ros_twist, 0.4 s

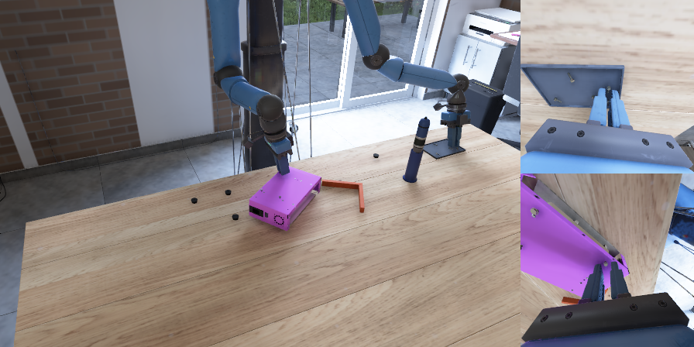R 405 -145 845, 1 22 -98, -100 -2 -1, 16. L 394 585 779, 31 -4 -95, 14 99 0, 10. Base. Camera 1356 -606 1547, -77 31 -56, 37 93 0

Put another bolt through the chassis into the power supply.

right_twist: {linear: {x: 0.000, y: 0.000, z: 0.000}, angular: {x: 0.00, y: 0.00, z: 0.00}}
right_gripper: {position: 0.016}
left_twist: {linear: {x: 0.000, y: -0.002, z: -0.004}, angular: {x: 0.00, y: 0.00, z: 0.00}}
left_gripper: {position: 0.007}
cmd_vel: {linear: {x: 0.000, y: 0.000}, angular: {z: 0.000}}
